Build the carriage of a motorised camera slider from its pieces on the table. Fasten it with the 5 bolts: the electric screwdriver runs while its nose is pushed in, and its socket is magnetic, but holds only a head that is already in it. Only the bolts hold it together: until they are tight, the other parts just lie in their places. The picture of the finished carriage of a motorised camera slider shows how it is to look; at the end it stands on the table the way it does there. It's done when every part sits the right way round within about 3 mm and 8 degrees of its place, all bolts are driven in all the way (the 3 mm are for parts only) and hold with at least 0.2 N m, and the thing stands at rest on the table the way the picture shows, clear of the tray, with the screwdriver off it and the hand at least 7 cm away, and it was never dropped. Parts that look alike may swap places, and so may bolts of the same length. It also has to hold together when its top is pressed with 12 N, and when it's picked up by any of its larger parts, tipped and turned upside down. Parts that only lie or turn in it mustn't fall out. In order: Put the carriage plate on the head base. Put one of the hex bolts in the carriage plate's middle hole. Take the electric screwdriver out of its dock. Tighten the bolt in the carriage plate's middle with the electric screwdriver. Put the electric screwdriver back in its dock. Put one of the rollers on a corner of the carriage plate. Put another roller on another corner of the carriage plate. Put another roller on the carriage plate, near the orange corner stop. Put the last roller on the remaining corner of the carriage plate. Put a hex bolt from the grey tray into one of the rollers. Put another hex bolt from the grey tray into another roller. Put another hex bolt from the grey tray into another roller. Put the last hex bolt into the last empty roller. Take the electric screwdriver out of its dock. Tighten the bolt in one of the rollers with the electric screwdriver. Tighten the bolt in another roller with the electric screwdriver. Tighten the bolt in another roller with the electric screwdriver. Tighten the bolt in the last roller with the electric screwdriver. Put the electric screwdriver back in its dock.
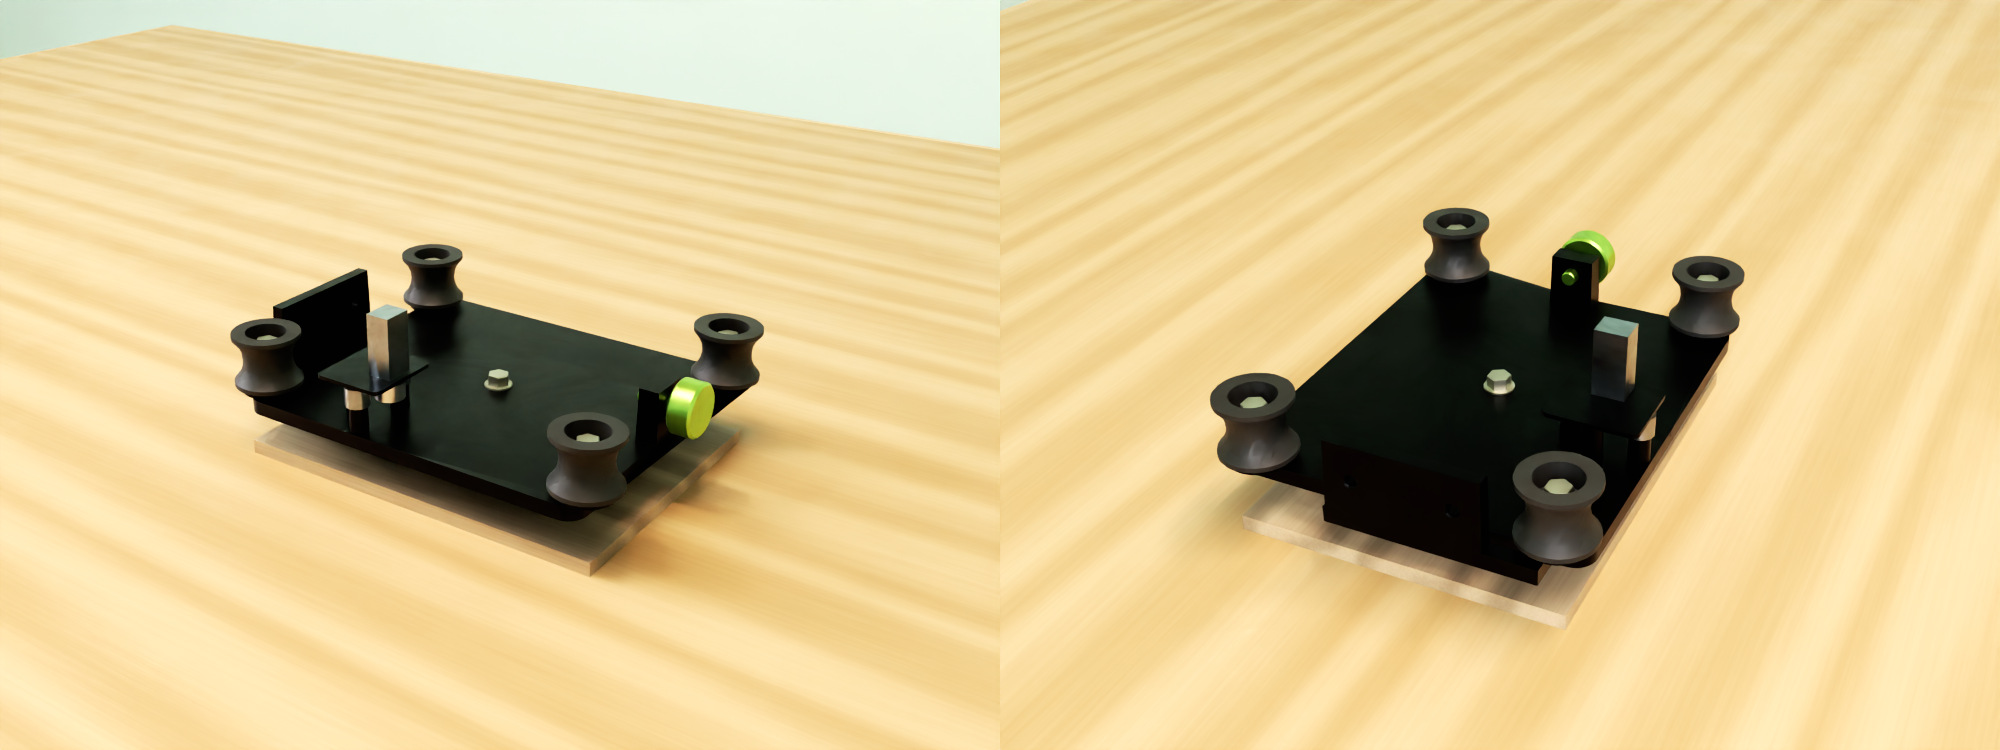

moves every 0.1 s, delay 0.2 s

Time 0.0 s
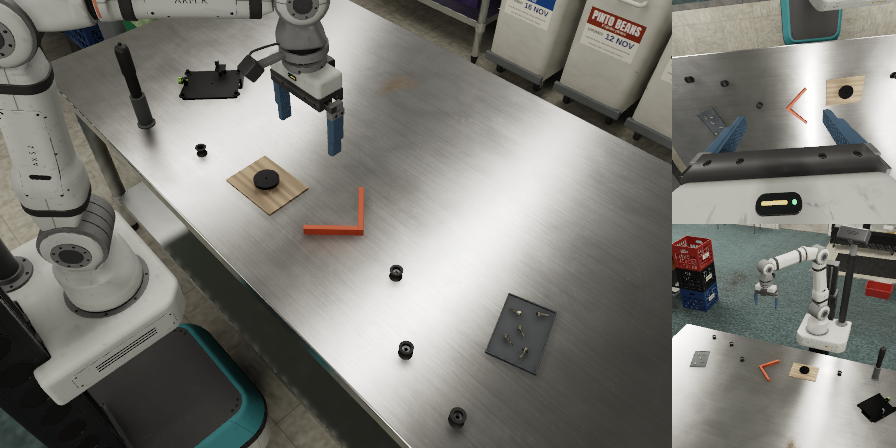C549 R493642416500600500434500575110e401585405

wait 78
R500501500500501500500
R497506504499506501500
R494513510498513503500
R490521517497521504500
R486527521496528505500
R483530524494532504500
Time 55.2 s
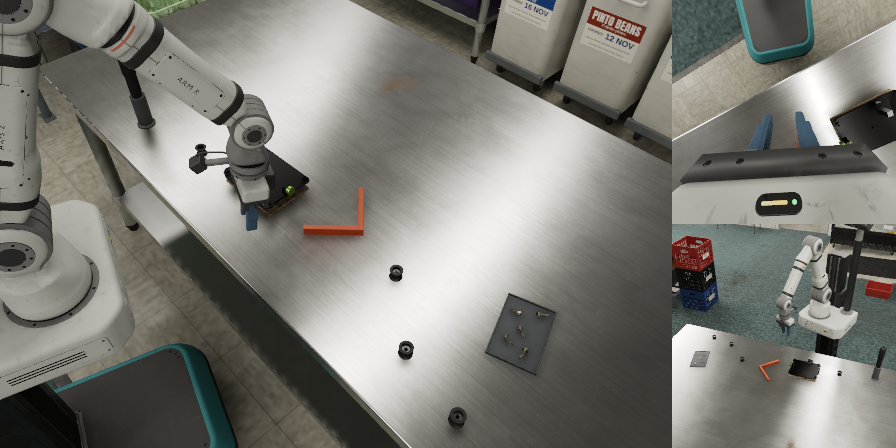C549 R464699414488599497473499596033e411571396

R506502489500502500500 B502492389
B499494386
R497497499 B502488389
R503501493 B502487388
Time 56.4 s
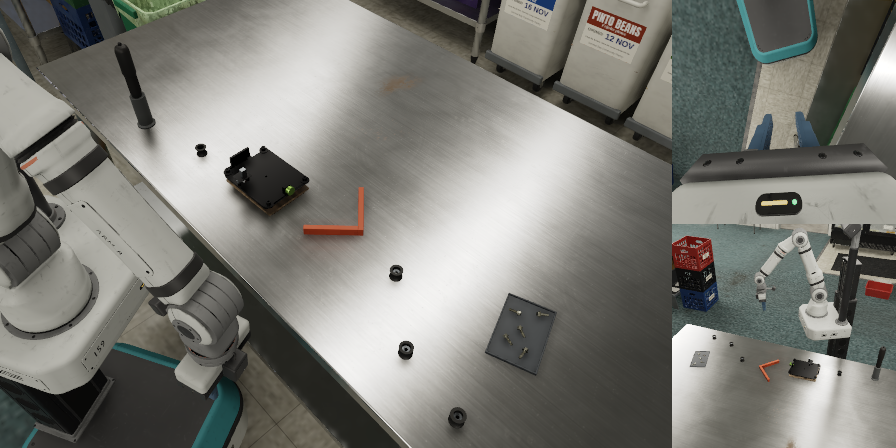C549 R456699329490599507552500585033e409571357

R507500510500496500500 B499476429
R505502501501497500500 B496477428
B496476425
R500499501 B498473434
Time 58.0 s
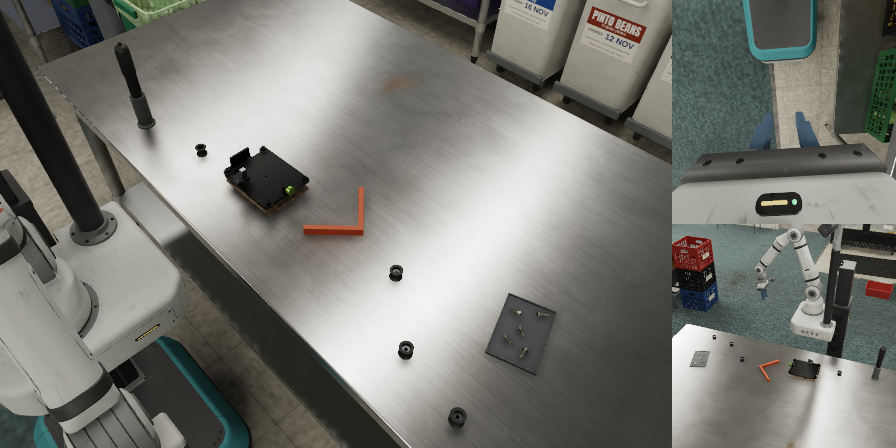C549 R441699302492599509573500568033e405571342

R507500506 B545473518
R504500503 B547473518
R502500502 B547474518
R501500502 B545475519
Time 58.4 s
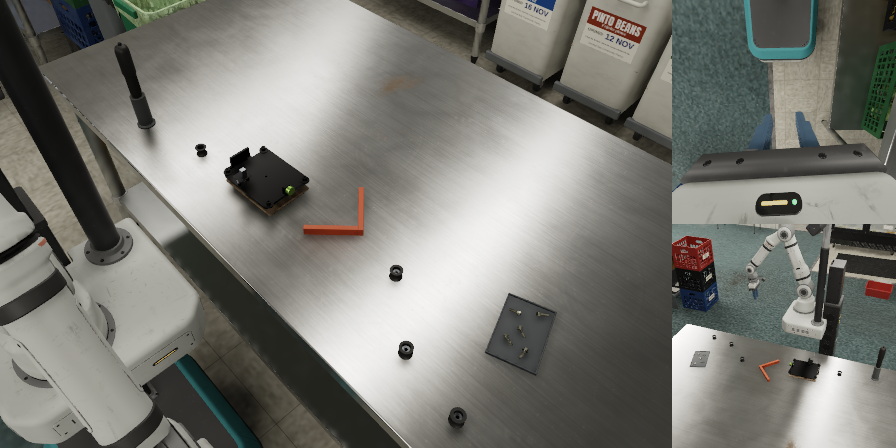C549 R456699293491599508570500571033e417571332

R501500502 B540475519
R501500502 B532475519
R501499502 B524476519
B515476519
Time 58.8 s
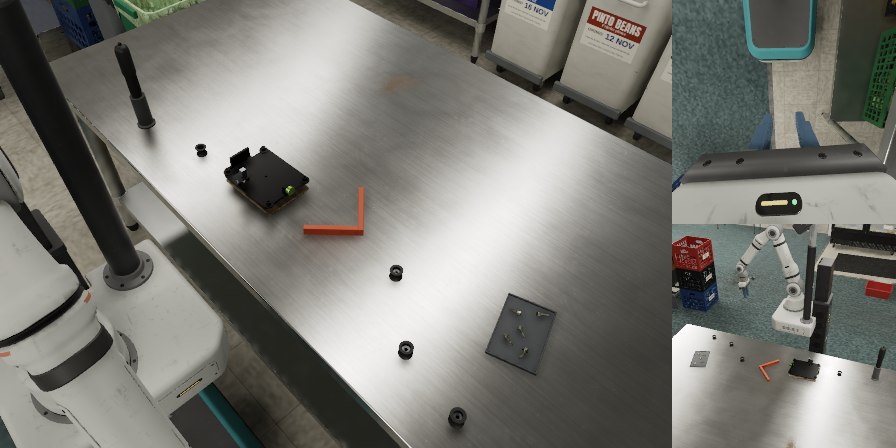C549 R469699279491599509570500571033e430571318

R501499501500499500500 B506476521
R501499503 B501476525
R502499505500499500500 B499477525
R503500503 B499477526
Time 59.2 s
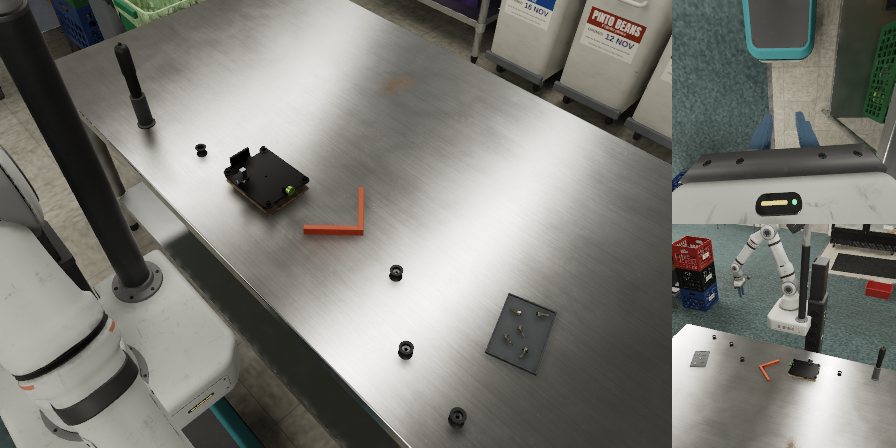C549 R476699276491599509568500573033e435571314

R503501504500499500500 B499477534
R505500507500498500500 B500478543
R507500511500497500500 B500478551
R509500512500496500500 B500479561
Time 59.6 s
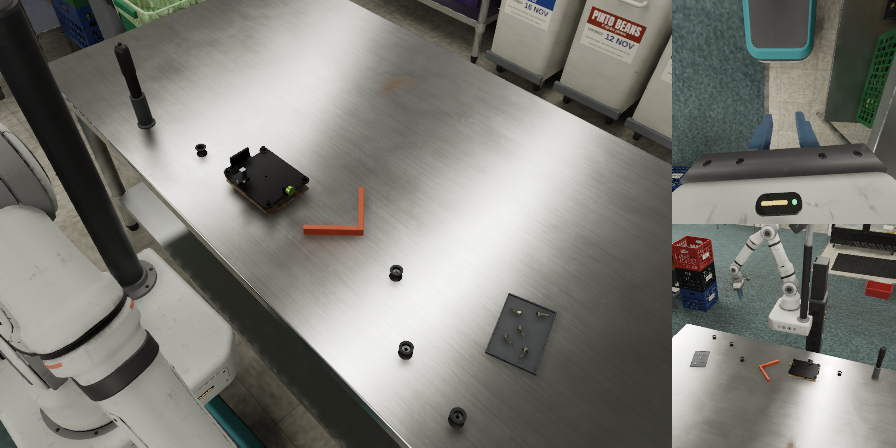C549 R479699282490599508564500577033e437571316

R509500514500495500500 B499479569
R508499514500496499500 B499480576
R508500515500496499500 B499481586
R507500516500496500500 B499482596
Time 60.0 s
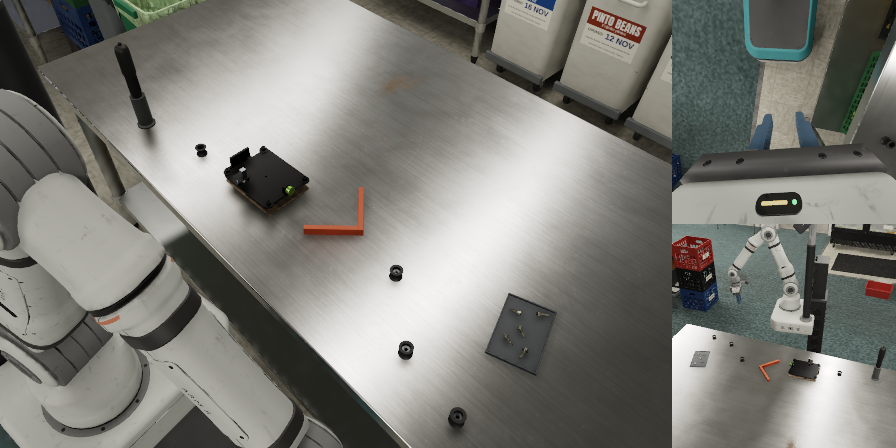C549 R488699296489599506550500586033e441571322

R506500517500496500500 B499483605
R507500517500496500500 B498484611
R504500516501496500500 B498485617
R502499515501497500500 B499488622
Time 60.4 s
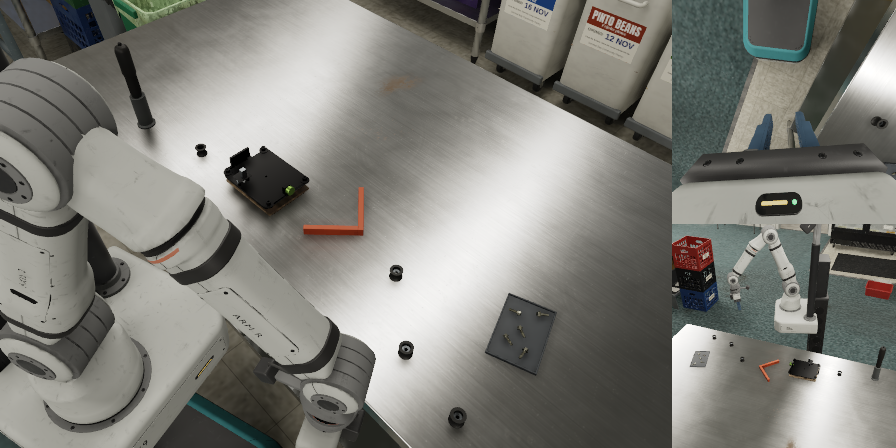C549 R499699322488599503527500596033e445571336

R503501515500497500500 B500489627
R502501513500497500500 B500489633
R498499510 B500491635
R500500509500499500500 B501494634
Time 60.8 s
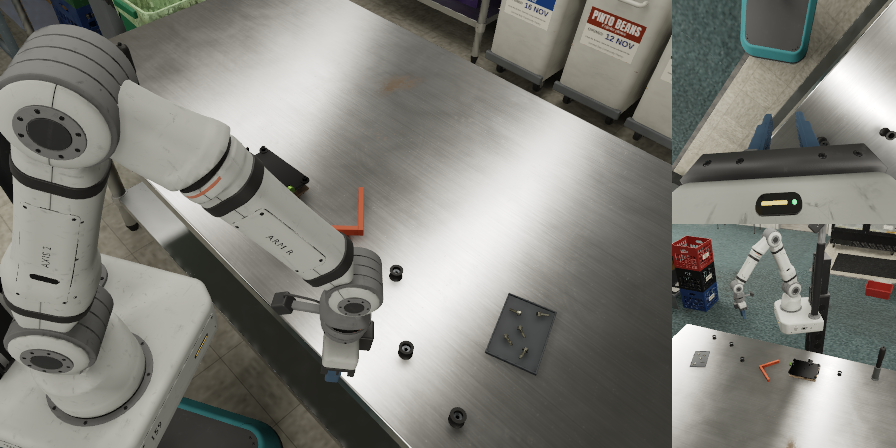C549 R501699352487599500499500600033e446571349

R501501508 B499492632
R497498498 B500495625
R501499496501502500500 B504500616
R506503500 B503497616
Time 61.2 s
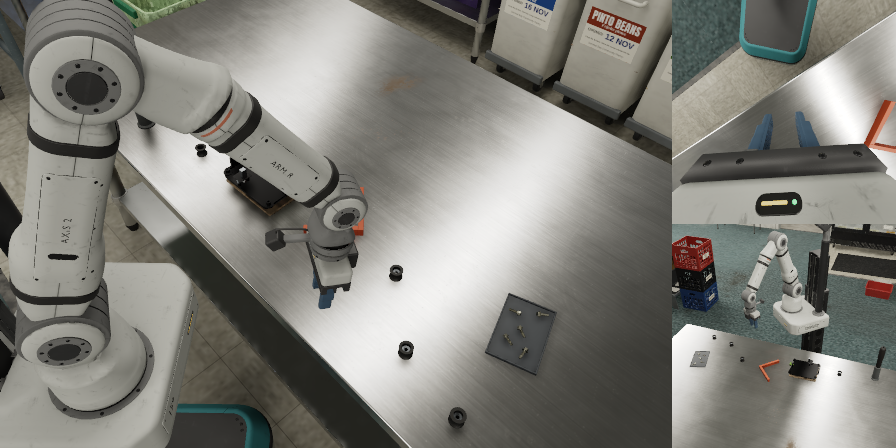C549 R494699380488599496472500596033e443571360

R502499491500502500500 B502495616
R500498492 B504500609
R505504503499502500500 B503500605
R504500494500502500500 B500497599
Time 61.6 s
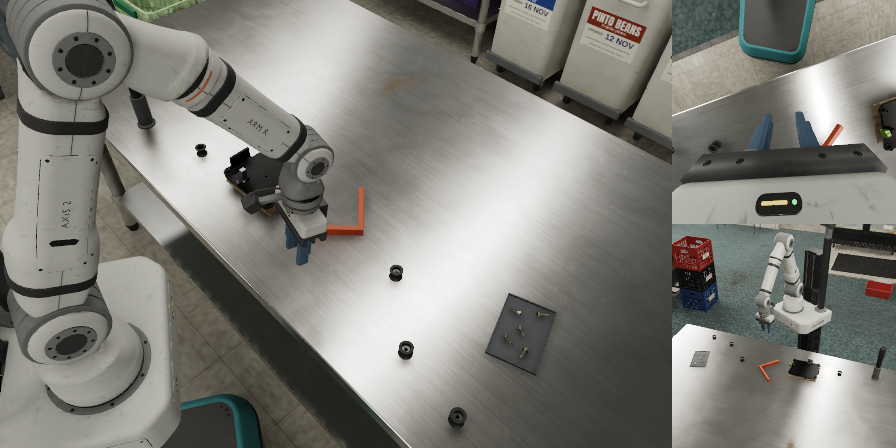C549 R482698405489599494449499586033e438571375

R503496487501503499500 B502502590
R507502498500503500500 B502503586
R506501496500503500500 B501500582
R505497490501502500500 B502503576
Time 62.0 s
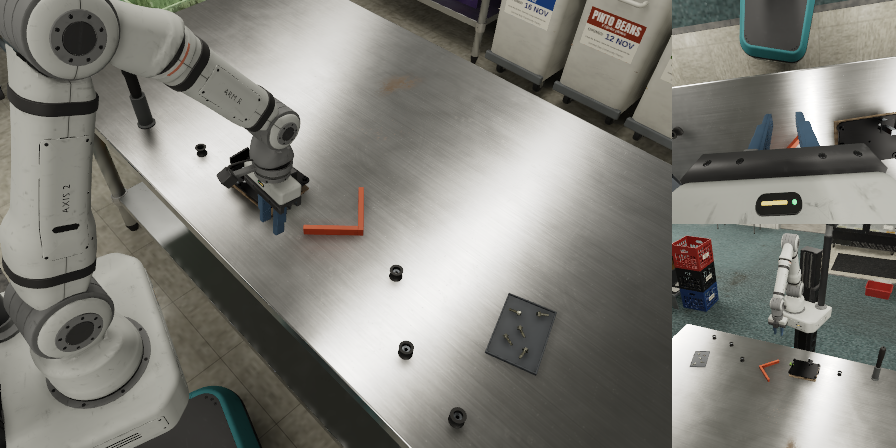C549 R472698419491599492436500577033e433571380

R506501497500503500500 B503505567
R509502497499503500500 B501503560
R509498488500503500500 B501504554
R509500493500503500500 B500506544
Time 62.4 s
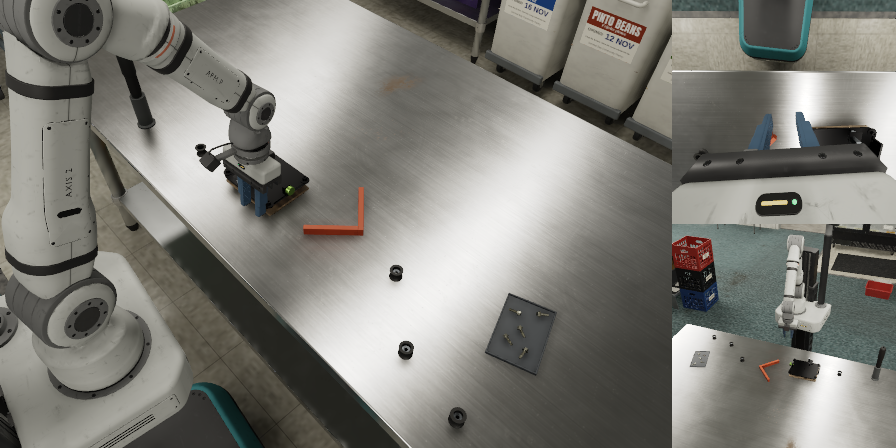C549 R461699430491599491426500567033e428571385

R510502495500504500500 B499505537
R511499491500504500500 B499506528
R511500492500504500500 B500507519
R511501493500504500500 B505507512
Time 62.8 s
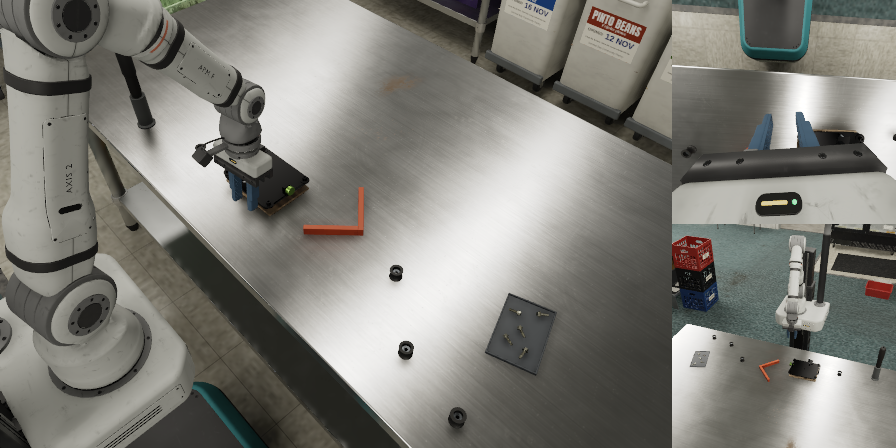C549 R458699432492599491423500564033e427571387

R510500492500504500500 B515507507
R510500494500503500500 B526507501
R511501495499503500500 B533506491
R512500492500503500500 B534505487
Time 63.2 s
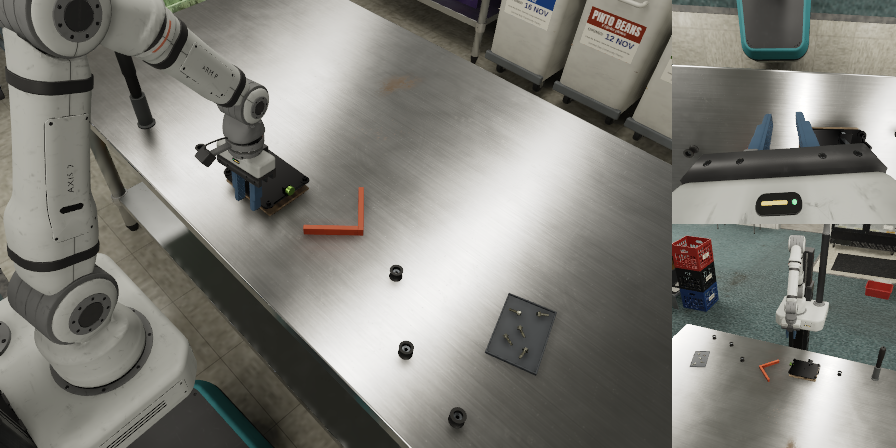C549 R461699435492599491424499565033e431571391

R509500492500503500500 B528504485
R505499494 B517504485
R503499496
hold
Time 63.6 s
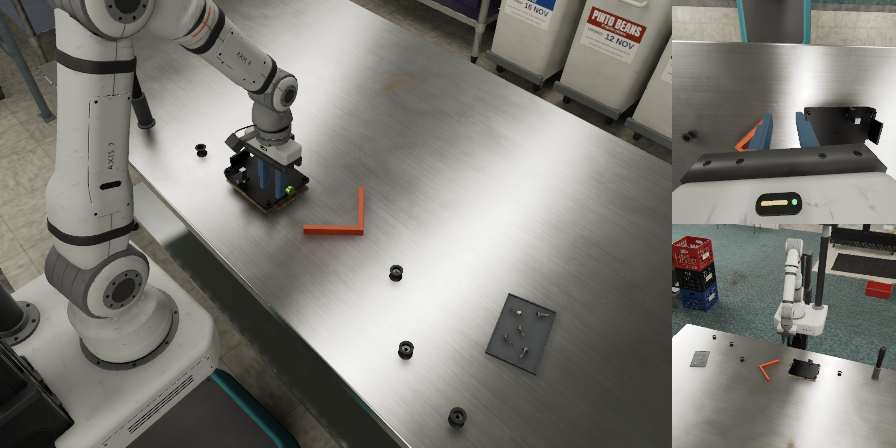C549 R473699441491599491426499567033e439571397

R498499499
R498500501
R497500502500499500500
R497500502
